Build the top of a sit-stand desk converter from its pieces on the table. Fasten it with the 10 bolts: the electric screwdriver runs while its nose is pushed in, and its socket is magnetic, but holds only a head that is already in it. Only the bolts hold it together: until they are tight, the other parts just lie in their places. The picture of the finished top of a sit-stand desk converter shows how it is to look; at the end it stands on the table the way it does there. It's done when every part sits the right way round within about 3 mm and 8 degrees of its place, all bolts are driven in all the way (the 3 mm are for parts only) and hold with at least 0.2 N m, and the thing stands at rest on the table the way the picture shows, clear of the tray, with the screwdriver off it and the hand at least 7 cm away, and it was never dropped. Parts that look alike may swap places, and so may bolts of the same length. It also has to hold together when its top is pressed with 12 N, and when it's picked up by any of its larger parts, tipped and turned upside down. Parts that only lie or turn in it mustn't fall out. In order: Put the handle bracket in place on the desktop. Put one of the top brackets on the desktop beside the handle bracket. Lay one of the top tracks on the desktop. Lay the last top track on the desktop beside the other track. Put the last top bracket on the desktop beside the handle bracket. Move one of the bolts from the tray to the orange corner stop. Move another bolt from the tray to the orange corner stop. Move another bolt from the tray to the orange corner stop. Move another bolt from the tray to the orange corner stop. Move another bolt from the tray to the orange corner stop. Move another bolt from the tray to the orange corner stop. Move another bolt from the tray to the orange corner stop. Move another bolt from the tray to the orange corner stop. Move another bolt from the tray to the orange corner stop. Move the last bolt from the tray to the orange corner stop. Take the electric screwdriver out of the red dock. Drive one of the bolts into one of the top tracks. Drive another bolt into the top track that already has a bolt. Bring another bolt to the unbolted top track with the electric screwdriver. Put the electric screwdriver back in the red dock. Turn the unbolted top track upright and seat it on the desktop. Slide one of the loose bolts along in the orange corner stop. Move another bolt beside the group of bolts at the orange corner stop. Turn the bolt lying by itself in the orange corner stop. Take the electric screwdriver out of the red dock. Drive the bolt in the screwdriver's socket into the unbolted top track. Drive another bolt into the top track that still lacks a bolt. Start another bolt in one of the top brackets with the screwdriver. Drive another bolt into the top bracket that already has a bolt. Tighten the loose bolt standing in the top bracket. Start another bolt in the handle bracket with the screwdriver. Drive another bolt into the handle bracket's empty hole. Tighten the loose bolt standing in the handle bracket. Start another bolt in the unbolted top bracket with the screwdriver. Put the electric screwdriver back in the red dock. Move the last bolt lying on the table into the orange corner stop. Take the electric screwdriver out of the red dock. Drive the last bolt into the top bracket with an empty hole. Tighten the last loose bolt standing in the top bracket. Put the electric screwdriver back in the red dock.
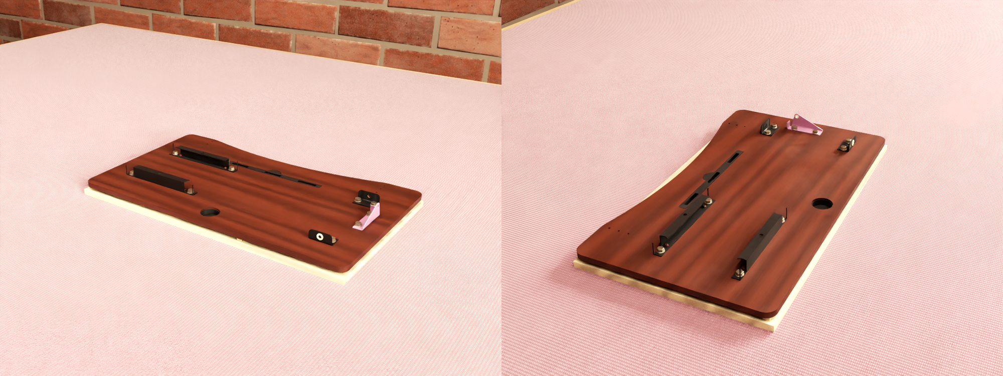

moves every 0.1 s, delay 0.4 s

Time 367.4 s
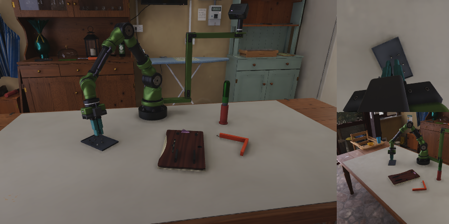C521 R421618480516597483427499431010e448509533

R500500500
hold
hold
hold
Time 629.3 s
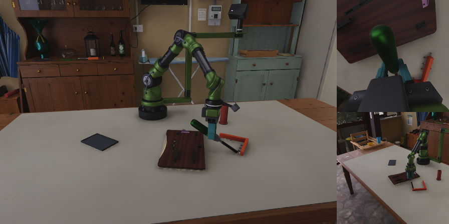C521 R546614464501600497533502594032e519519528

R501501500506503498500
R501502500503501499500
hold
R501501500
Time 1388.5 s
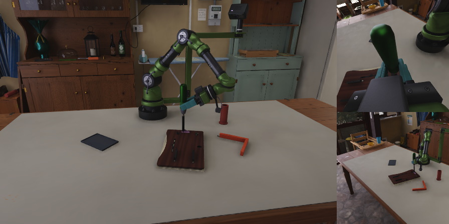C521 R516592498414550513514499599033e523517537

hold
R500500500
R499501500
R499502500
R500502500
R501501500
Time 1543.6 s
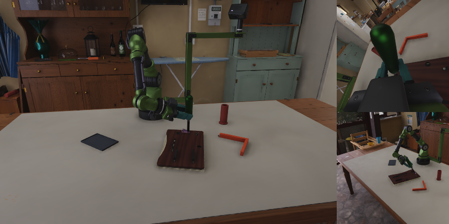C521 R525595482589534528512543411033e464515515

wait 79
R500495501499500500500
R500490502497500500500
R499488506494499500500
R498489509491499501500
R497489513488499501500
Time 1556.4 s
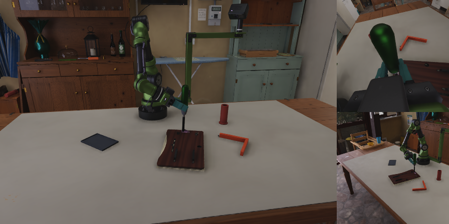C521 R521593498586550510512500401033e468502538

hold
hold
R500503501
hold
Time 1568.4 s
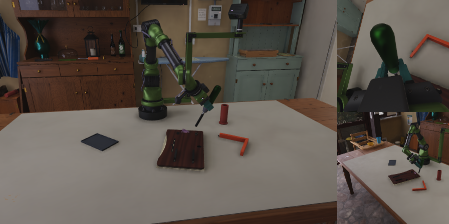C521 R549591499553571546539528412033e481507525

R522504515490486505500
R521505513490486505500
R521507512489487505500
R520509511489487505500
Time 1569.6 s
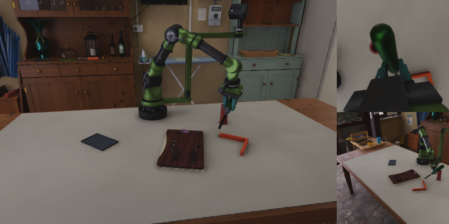C521 R578601516505597525582510444033e508512527

R505511503495497501500
R503507502497499501500
hold
R500499500
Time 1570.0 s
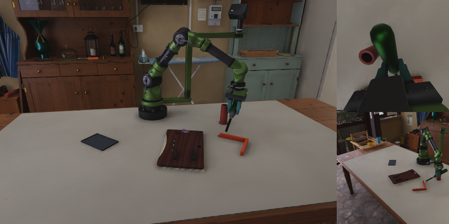C521 R584609518497600507589506454033e517516531

hold
hold
hold
hold
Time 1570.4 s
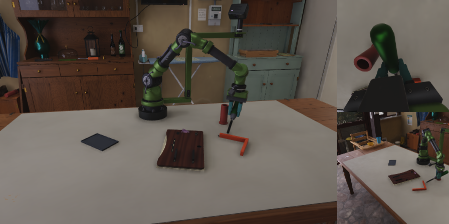C521 R585611519495600503589505456033e520517532

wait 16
R500501500
R499504499
R499505498
R499505498
R499504498
R499503498
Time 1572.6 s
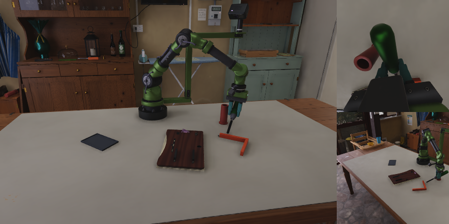C521 R585612519496600503590505456033e520517532

hold
hold
hold
hold
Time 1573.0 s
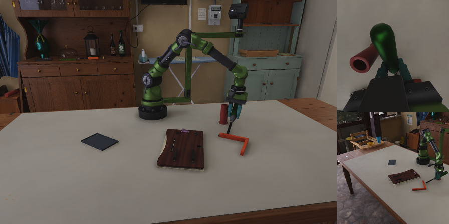C521 R584614518496600503589505456033e521518531

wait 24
R500500500
R500498500500500498500
R500497500499502495500
R501498500496505491500
R502498500495507489500
R501498501495507489500
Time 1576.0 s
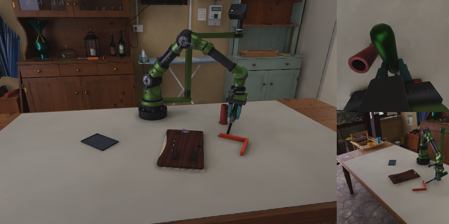C521 R584614518495600503589505456033e521518531

R500499500496506491500
R500500499497503495500
R500501499
hold
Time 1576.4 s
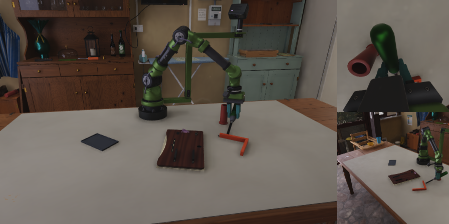C521 R585614518509600496585490449033e517514533

hold
hold
hold
Re498501495
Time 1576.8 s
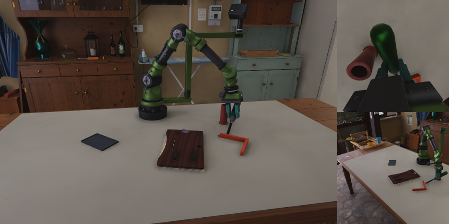C521 R585614518515599492582483446033e514511536

hold
hold
hold
hold
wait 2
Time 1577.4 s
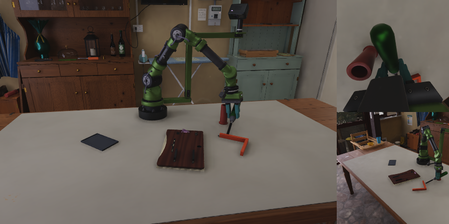C521 R585614518515599492583483446033e514512535

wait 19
R500498500500501498500
R500497500499502497500
R501497500498503495500
R501498500497504494500
R500500500498503496500
R500502499499501498500
hold
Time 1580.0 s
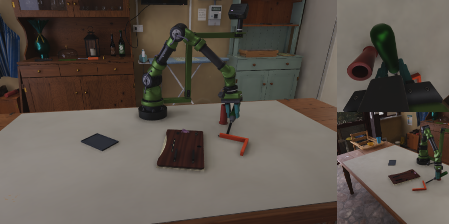C521 R585614518518598490581480445033e513511536

hold
hold
hold
hold
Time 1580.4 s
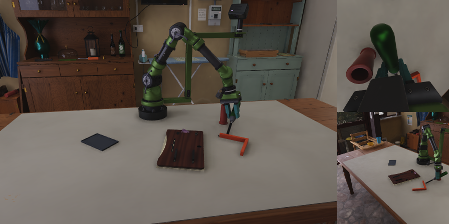C521 R585614517522597487578474443033e513510538

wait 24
R499500499
R499500498
R498500498
R498500498
R499500498
R499500498
R500499498
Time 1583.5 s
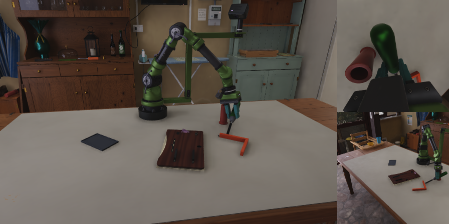C521 R584614517522597486578474443033e513510538

hold
R499499498
R499498499
R499498498
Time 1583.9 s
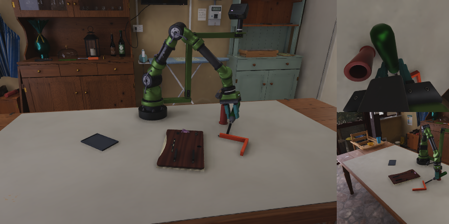C521 R584614516522597487578474443033e512510537

R500498498
hold
R499498499
hold
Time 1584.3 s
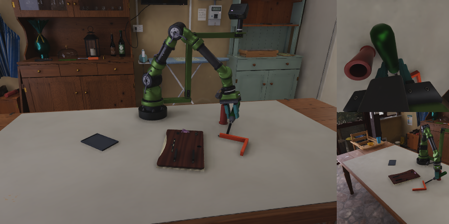C521 R584614516523597488578474443033e512510537

R500499499
R501500500
R502500502
R502500504
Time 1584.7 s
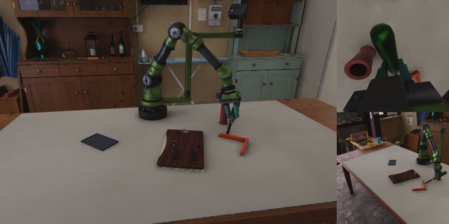C521 R584614516523597488578474443033e511509537

R502499505
hold
hold
hold
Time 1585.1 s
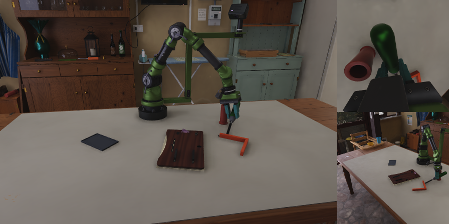C521 R584614517522597487578474443033e512510537

hold
Re498502493
hold
hold
hold
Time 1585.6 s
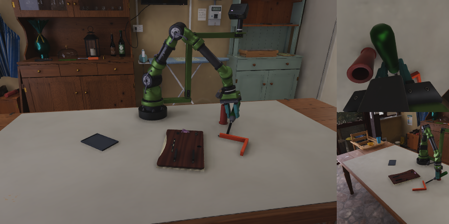C521 R584614517522597487578474443033e512510538

hold
hold
hold
hold
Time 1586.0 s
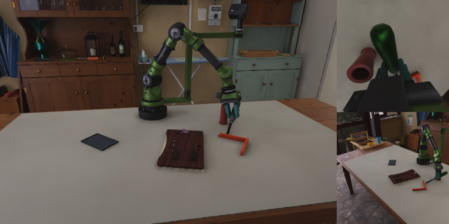C521 R585614518522597487578474443033e512510536

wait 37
R500499500501500501500
R500498500502498504500
R499498501504495507500
R499499501506493510500
R499499501506492512500
R499499501507492512500
R499499501507491513500
R499499501507491513500
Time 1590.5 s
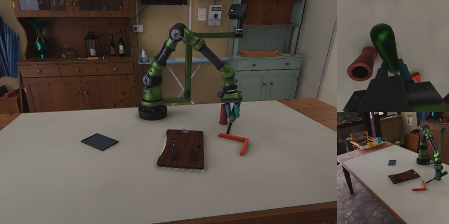C521 R584614518517598491581481445033e513511534

R499499501507491513500
R499499501507491513500
R499499501506492512500
R499499501506493511500
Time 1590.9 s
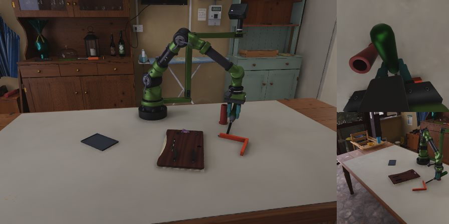C521 R584614518498600502589502455033e518518529

R498499500505494510500
R499500500503496506500
R499501499
R499501499
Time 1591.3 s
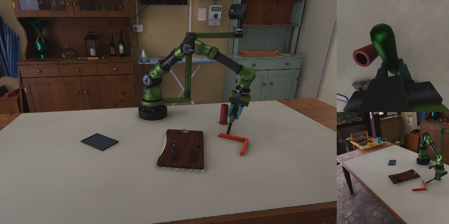C521 R583614518478597511592524469033e526526526

R500501500501500500500
R500500500
R500500500501500500500
hold
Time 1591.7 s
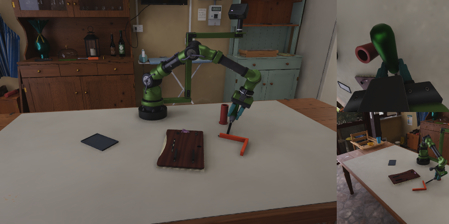C521 R583614518468594514591534476033e530531526

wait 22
R500498500502499501500
R500497501503498503500
R499497501504496506500
R499498501505493509500
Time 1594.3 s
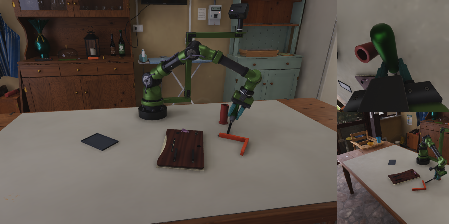C521 R583614518468594513591535476033e531531526

R499499501505492512500
R499499502506492512500
R500498502506493510500
R500499501504494508500
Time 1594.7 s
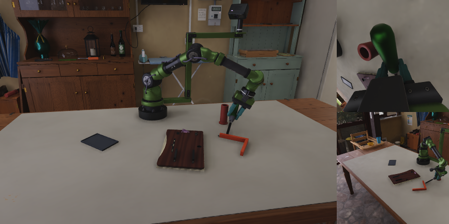C521 R582613518461590516589542482033e533534526

R499501500502496505500
R499502499
hold
hold
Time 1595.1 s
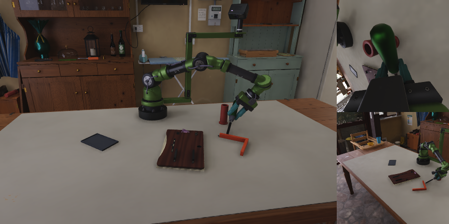C521 R582613519444581518582557496033e541545529

R500499500501500500500
hold
hold
hold
hold
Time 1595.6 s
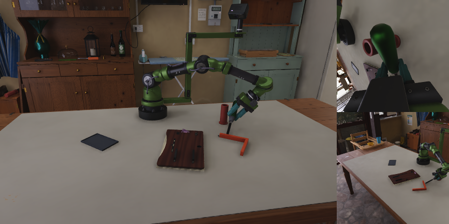C521 R582614518441579517580560498033e543548530

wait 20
R500498501500501498500
R501498501498503495500
R502499500496505492500
R502499500496506492500
R501499501497505493500
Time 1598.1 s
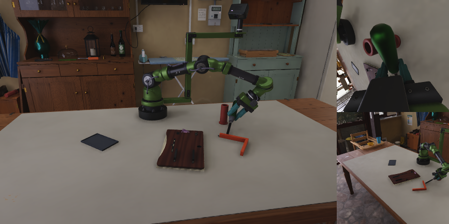C521 R582614518442579517580559499033e543548530

R500500500
R500501499
R500501499
hold
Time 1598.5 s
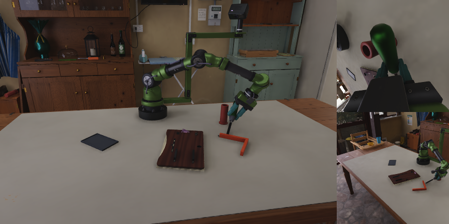C521 R582613519452586517586550489033e539541528

hold
hold
Re502497506
hold
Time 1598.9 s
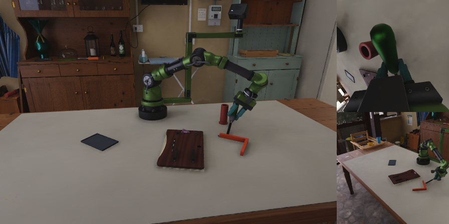C521 R582614518454587516587548488033e537539527

hold
hold
hold
hold
hold
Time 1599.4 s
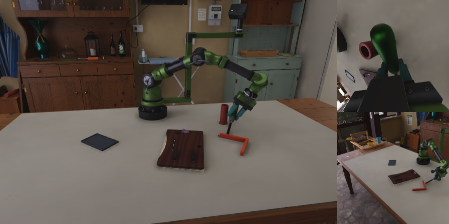C521 R582614518453587516587549488033e538539529

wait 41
R500499500
R500498500502499501500
R500497501503497504500
R499498501504495507500
R499500500503496506500
R499502499501498503500
hold
R500500500501500501500
